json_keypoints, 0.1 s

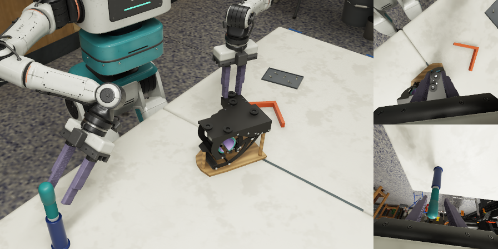R 524 -501 183, 10 -70 -71, 99 15 -1, 56. L 466 128 168, -1 0 -100, 26 97 0, 37. Base. Camera 1258 -737 971, -59 51 -63, 64 77 2
{"right": {"points": [512.6, -417.1, 268.1, 486.9, -506.2, 183.1, 561.9, -495.1, 182.6]}, "left": {"points": [466.6, 128.0, 287.5, 473.4, 155.7, 167.5, 458.5, 100.8, 167.5]}, "base": [0.0, 0.0, 0.000]}

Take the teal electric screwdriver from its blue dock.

{"left": {"points": [464.7, 133.9, 302.3, 468.1, 148.0, 182.3, 460.2, 120.2, 182.3]}, "base": [-0.1, -0.1, 0.000]}
